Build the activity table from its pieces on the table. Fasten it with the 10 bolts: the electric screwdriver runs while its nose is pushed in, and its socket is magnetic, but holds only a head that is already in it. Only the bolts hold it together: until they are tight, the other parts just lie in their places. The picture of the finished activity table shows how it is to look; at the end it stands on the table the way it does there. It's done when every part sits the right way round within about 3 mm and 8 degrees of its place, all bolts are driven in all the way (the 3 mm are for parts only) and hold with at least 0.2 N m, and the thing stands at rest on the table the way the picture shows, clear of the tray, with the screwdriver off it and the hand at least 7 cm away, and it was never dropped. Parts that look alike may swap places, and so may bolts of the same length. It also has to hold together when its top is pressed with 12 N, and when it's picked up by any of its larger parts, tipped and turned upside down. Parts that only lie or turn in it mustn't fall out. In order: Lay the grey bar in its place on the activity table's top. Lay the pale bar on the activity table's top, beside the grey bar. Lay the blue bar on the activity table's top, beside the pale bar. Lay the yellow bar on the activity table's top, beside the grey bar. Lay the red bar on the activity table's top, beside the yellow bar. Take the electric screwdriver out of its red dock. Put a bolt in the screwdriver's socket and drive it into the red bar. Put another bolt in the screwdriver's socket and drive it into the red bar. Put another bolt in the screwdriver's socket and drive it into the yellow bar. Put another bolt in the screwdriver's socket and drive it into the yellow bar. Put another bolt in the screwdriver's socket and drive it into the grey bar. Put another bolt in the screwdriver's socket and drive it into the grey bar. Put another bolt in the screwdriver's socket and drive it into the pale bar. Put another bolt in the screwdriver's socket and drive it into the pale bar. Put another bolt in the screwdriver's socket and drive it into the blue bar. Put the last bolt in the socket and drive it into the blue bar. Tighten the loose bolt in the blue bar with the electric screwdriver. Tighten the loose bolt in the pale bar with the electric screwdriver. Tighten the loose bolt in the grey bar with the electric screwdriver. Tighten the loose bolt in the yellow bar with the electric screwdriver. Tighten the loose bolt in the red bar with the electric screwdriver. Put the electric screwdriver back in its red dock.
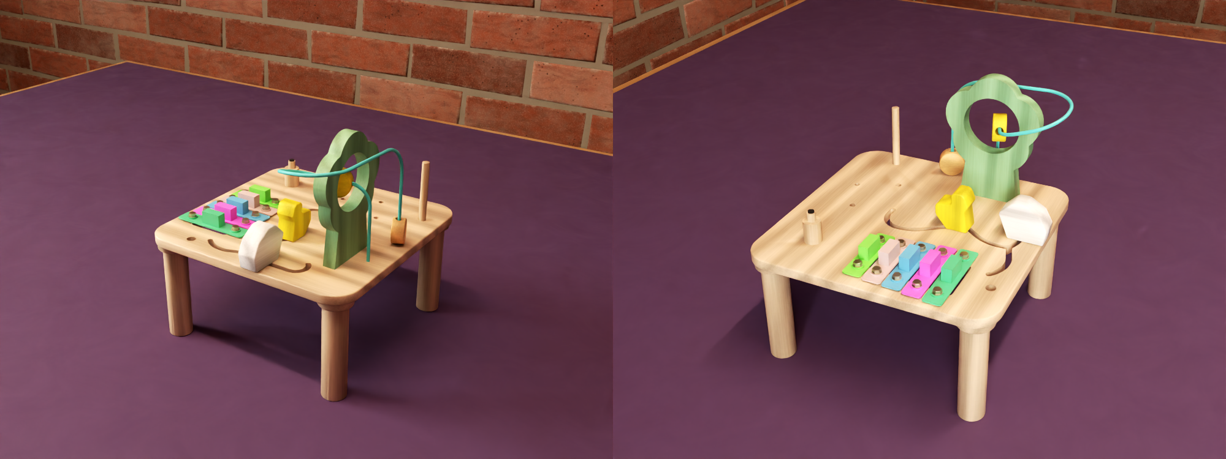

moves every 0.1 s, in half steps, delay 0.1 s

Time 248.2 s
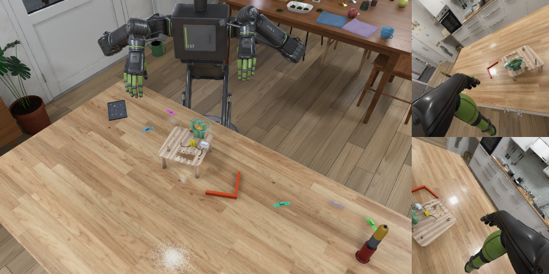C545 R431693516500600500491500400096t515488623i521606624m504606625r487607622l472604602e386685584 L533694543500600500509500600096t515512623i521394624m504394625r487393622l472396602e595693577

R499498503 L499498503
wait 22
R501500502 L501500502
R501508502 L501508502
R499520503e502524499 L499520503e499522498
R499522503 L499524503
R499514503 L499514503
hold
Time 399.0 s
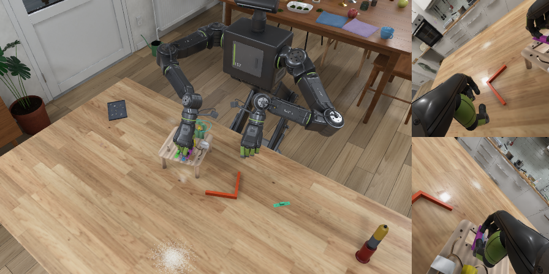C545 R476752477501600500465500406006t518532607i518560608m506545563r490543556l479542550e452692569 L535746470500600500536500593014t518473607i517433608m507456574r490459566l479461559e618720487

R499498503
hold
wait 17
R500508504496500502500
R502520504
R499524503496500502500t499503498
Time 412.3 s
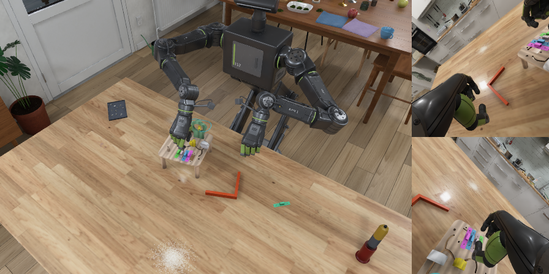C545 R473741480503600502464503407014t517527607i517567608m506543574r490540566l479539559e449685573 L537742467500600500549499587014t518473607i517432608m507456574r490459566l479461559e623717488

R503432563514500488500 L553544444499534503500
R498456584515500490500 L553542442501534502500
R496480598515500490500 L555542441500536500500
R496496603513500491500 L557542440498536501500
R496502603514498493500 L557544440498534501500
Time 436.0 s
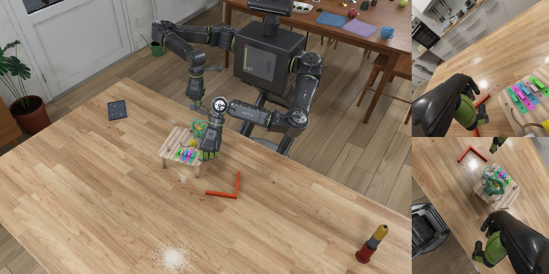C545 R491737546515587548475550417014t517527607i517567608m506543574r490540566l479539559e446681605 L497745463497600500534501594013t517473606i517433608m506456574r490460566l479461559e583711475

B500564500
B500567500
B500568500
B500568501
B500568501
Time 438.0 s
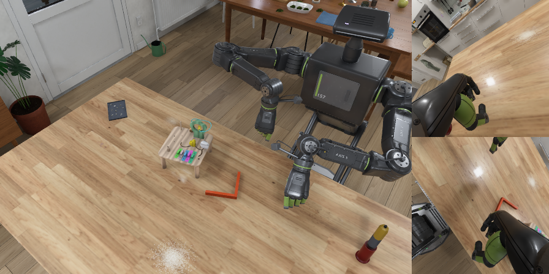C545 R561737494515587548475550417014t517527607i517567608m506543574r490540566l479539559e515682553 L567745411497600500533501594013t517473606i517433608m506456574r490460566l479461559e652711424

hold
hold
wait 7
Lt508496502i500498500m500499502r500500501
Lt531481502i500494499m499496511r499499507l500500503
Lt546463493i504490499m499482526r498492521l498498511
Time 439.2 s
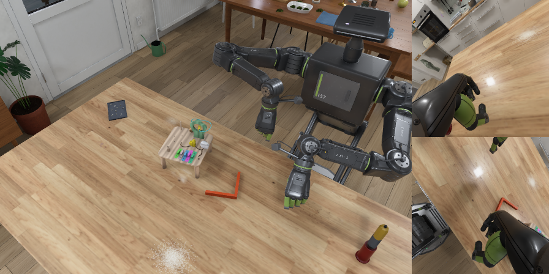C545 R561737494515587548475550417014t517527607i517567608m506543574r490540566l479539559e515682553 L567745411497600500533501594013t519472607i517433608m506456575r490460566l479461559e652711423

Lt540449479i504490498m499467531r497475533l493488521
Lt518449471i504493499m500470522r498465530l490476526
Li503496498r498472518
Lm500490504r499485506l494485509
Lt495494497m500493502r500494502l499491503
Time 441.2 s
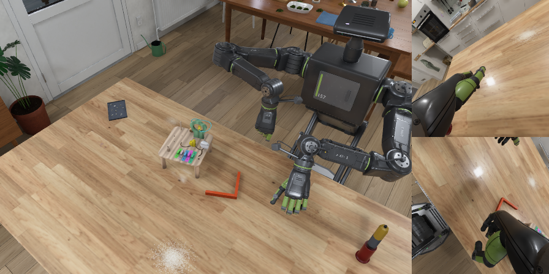C545 R561737494515587548475550417014t517527607i517567608m506543574r490540566l479539559e515682553 L567745411497600500533501594000t565405580i523420605m505416611r487422606l468432591e652711423

L507488501504508496500
L513478500508516494500
L518468500512526492500
L522464500513530489500
L526466498513532489500
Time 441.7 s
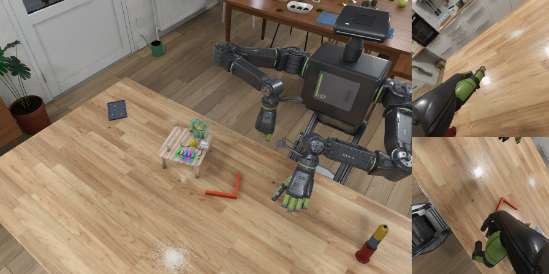C545 R561737494515587548475550417014t517527607i517567608m506543574r490540566l479539559e515682553 L570740411503600507547492588000t565405580i523420605m505416611r487421606l468432591e654709422

L529474495513534491500
L534480492513536494500
L539486494512536496500
L544492494511536499500
L544494494511536499500
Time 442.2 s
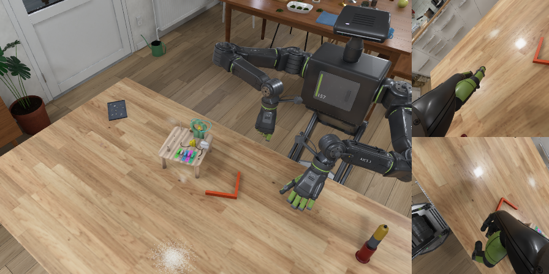C545 R561737494515587548475550417014t517527607i517567608m506543574r490540566l479539559e515682553 L579735410514598515571479567000t565405580i523420605m505416611r487421606l468432591e661706419

L543494492509536500500
L542496490508536503500
L540500487507536505500
L540502487506536508500
L539502489504536509500
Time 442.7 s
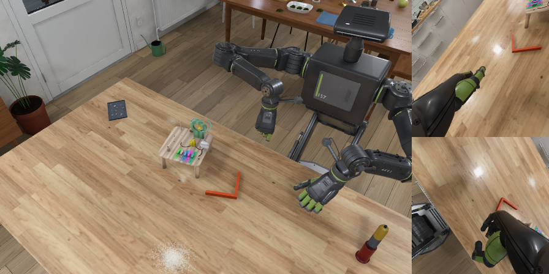C545 R561737493515587548475550417014t517527607i517567608m506543574r490540566l479539559e515682553 L590734407517597517590477537000t565405580i523420605m505416611r487421606l468432591e673708418

L539498489501536511500
L539500489500536513500e543506501
L538500487499534516500
L538502486497532517500
L536504487493532517500
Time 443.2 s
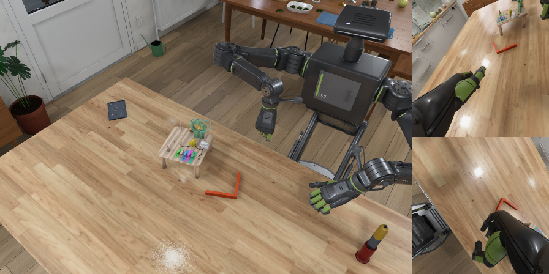C545 R561737493515587548475550417014t517527607i517567608m506543574r490540566l479539559e515681553 L600735403510599513599489505000t565405580i523420605m505416611r487421606l468432591e684711418

L532504488492532520500
L530504489490530521500
L532504488488528521500
L534502487486528521500
L531500487484526521500
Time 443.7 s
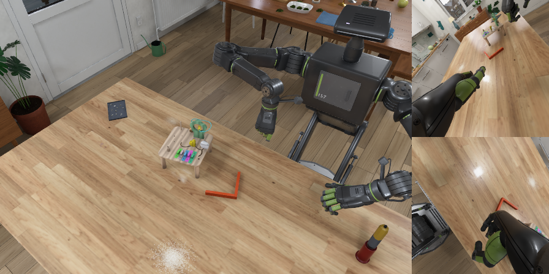C545 R561737493515587548475550417014t517527607i517567608m506543574r490540566l479539559e515681553 L608736399493600503597507477000t565405580i523420605m505416611r487421606l468432591e695715420

L528500488484524521500
L529500490482522522500
L530498492479522524500
L529500490476520523500
L527500491475518521500
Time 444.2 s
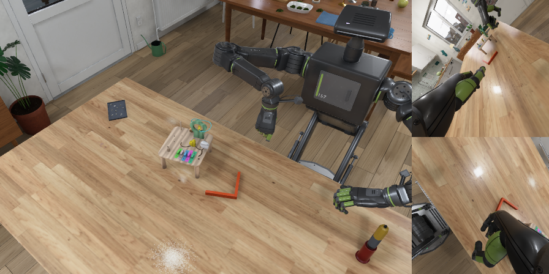C545 R561737493515587548475550417014t517527607i517567608m506543574r490540566l479539559e515681553 L615736395471595489586521454000t565405580i523420605m505416611r487421606l468432591e706719424

L529498490475516521500
L529498490474514520500
L527500491471514519500
L524502490470514520500
L521506492470512520500e535504521
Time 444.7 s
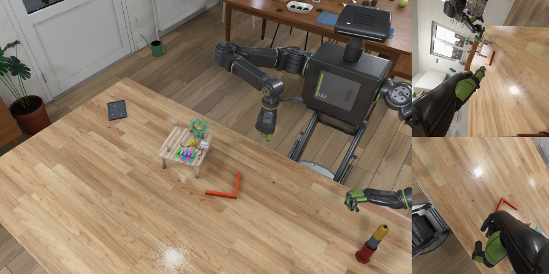C545 R561737493515587548475550417014t517527607i517567608m506543574r490540566l479539559e515681553 L621736392451583472574522437000t565405580i523420605m505416611r487421606l468432591e716721429

L514512493469510518500
L511516495468510516500
L505520497467508514500
L502522495465508515500
L502524495464508513500
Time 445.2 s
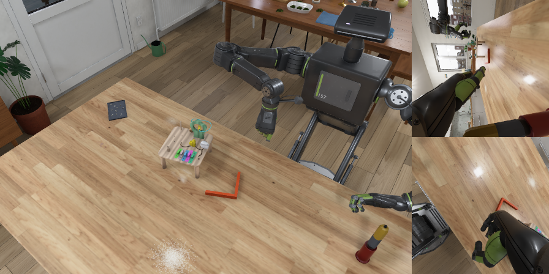C545 R561737493515587548475550417014t517527607i517567608m506543574r490540566l479539559e515682553 L624740389436563455565512425000t565405580i523420605m505416611r487421606l468432591e725724435

L503526496464506513500
L504524494467504510500
L507522483472504507500e504516513
L509518473480502505500
L511516468
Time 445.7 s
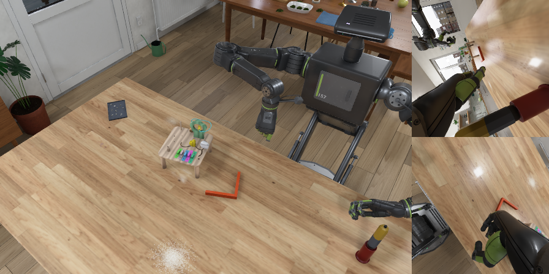C545 R561737493515587548475550417014t517527607i517567608m506543574r490540566l479539559e515682553 L625746385428541443560496420000t565405580i523420605m505416611r487421606l468432591e727730441

L510510470498500501500
L505502484
hold
hold
hold
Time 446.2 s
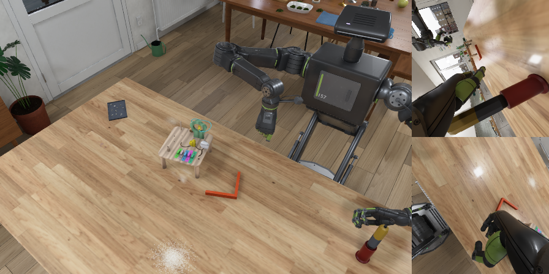C545 R561737493515587548475550417014t517527607i517567608m506543574r490540566l479539559e515682553 L626748380428539443560495420000t565405580i523420605m505416611r487421606l468432591e725732440

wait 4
L500498500
L504498487
L508500471
L511500468
L510502470
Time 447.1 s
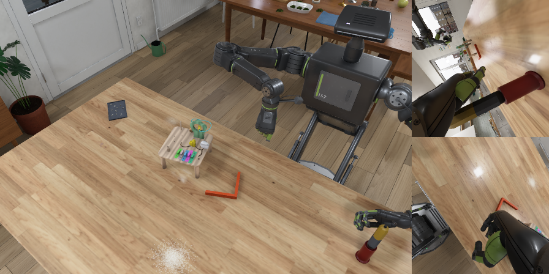C545 R561737493515587548475550417014t517527607i517567608m506543574r490540566l479539559e515682553 L627748376428539443560495420000t565405580i523420605m505416611r487421606l468432591e723733439

L511500472
L509498473
L507498474
L506496477
hold
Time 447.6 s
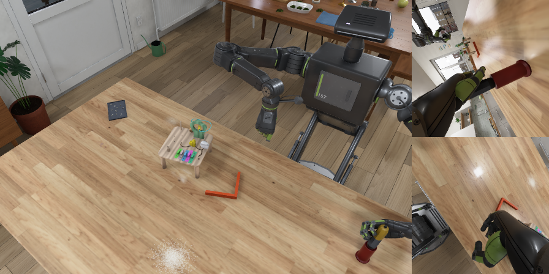C545 R561737493515587548475550417014t517527607i517567608m506543574r490540566l479539559e515682553 L630749368428539443560495420000t565405580i523420605m505416611r487421606l468432591e718733436

L501496497
hold
hold
Li499513493m500514493r501513493
Lm500514492r501514492
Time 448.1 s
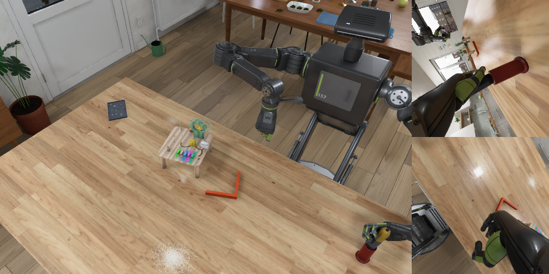C545 R561737493515587548475550417014t517527607i517567608m506543574r490540566l479539559e515682553 L630749366428539443560495420000t565405580i523420605m505416611r487421606l468432591e717733435

L501498502i500500501m500513491r501513492
Lm500511490r500511490
Lm500510490r500509490
Lm500509489r500508489
Lm500499501r500506489
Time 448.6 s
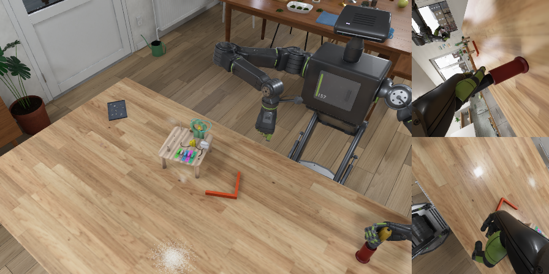C545 R561737493515587548475550417014t517527607i517567608m506543574r490540566l479539559e515682553 L630749366428539442561494421000t565405580i523423604m505437597r488442591l468432591e717733436

Li500505496m500501499r500501499l501505496
Lt498499500i500506496m500502498r500501499
Lt497498500i500506496m500502497r500501498l500505497
Lt495497499i500506497m500503497l500504498
Lt495498499i500506496m500503496r500502497l500504498
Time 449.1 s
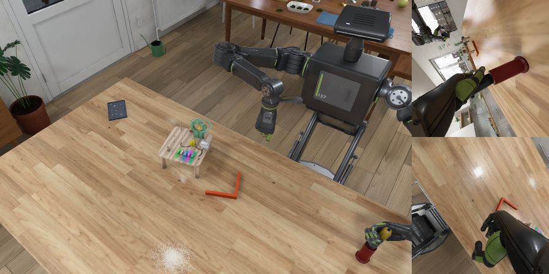C545 R561737493515587548475550417014t517527607i517567608m506543574r490540566l479539559e515682553 L630749366428539442561494421000t564404580i523427601m505439595r488446587l469436587e717733436

Li499506496m500503496r500502497l501504498
Lt496499499i499506496m500503496l501503498
Lt497499499r500501497
Lt497499499i500504497m500502497r500501497
Lm500502497r500501497l500501499
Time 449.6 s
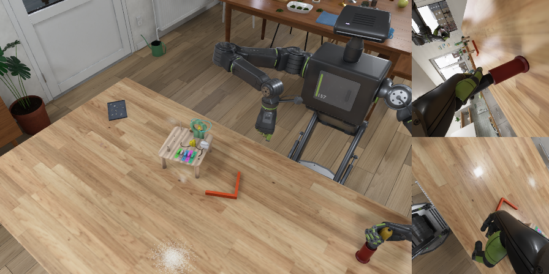C545 R561737493515587548475550417014t517527607i517567608m506543574r490540566l479539559e515682553 L629749366428538442561494421000t556401578i522431599m505443593r488448584l470442584e717733436

Lt499499500m500502497r500501497
Lm500502497r500501497l500501499
Lm500502497r500501497l500501499
Lm500502497r500501497
Li500504497m500502497r500501497l500501499
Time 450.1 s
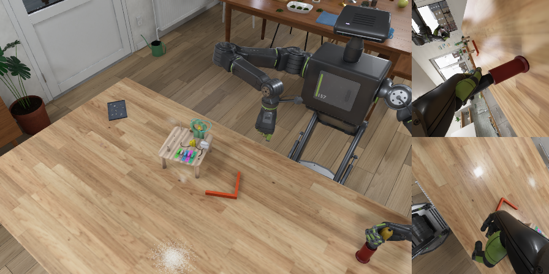C545 R561737493515587548475550417014t517527607i517567608m506543574r490540566l479539559e515682553 L629749366428538442561494421000t555400578i522431599m505444592r488450583l470443583e717733436

Lm500502497r500501497l500501499
Lm500502497r500501497
Lm500502497r500501497l500501499
Lr500501497
Lm500502497r500501497
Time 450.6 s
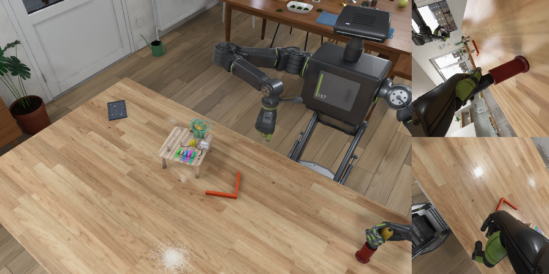C545 R561737493515587548475550417014t517527607i517567608m506543574r490540566l479539559e515682553 L629749366428538442561494421000t554400578i522432599m505446591r488451582l470444582e717733436

Li500504497r500501497l500501499
Lm500502497
Lr500501497
Lm500502497r500501497l501501499
hold
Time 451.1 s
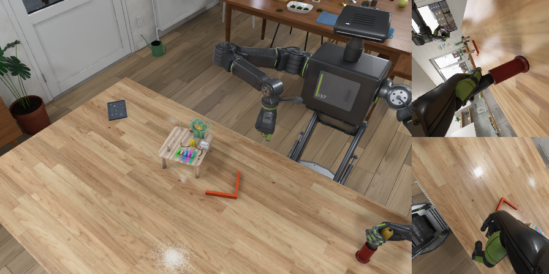C545 R561737493515587548475550417014t517527607i517567608m506543574r490540566l479539559e515682553 L629749366428538442561494421000t554400578i522433599m505447591r488452582l470445580e717733436

Lm500502497r500501497
Lm500502497l500501499
L504494504i500504497r500501497
L502488504m500502496l500501499
L502482504r500501497l500501499
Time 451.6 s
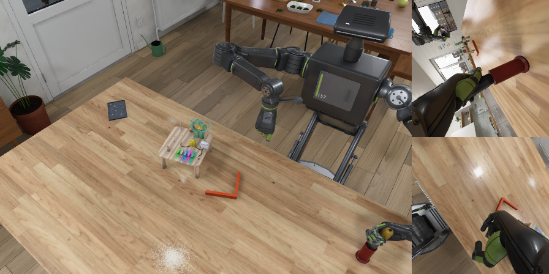C545 R561737493515587548475550417014t517527607i517567608m506543574r490540566l479539559e515682553 L629749366428538442561494421000t554400578i522434599m505449590r488453581l470446579e717733436

L503476505m500502497r500501497
L501470506i500503497m500502497r500501497l500501499
L496462506m500502497r500501497
L494460505i500503498m500502497l500501499
L497466504i500503497m500502496r500501497l500501499
